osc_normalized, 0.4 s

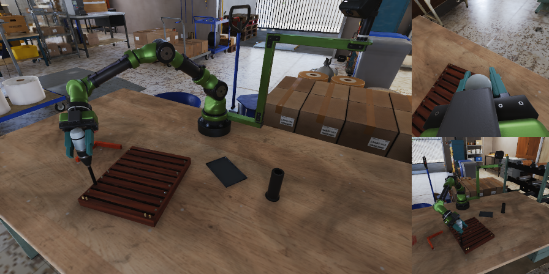R 607 -123 193, 57 57 -58, 71 -71 0, 41. Camera 871 459 586, -72 -42 -54, -51 86 1

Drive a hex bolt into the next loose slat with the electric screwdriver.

[-0.007, -0.004, 0.025, 0.000, 0.000, 0.000, 0.33]
